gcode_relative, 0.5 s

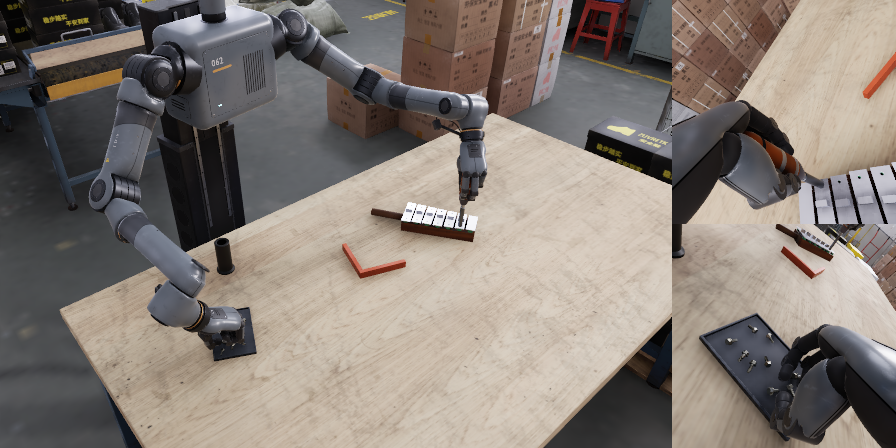R 473 -402 17, -8 0 -100, 29 96 -2, 4, tips 17 32 108, 25 60 109, 6 44 75, -13 40 66. L 657 298 156, -2 2 -100, -70 71 3, 21, tips 17 -28 123, 25 -66 124, 6 -67 124, -14 -43 56. Base. Camera 1246 -891 991, -53 60 -59, 75 66 -1

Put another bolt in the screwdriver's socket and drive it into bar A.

T1 G91 G1 X-2.2 Y-0.8 Z-13.2 A-2.7 B8.7 C0.9 S3.8
T2 G91 G1 X0.0 Y0.0 Z0.0 A0.0 B0.0 C0.0 S6.6
